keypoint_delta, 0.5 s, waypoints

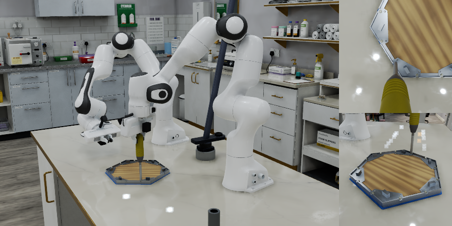R -320 606 1967, 62 26 -74, -77 0 -64, 9. L -140 505 1645, -5 100 3, 56 0 83, 34. Camera 707, 0 23 97, 100 2 0

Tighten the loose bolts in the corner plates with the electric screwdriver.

R500500500503500503496500497 L500503500497501494503501506
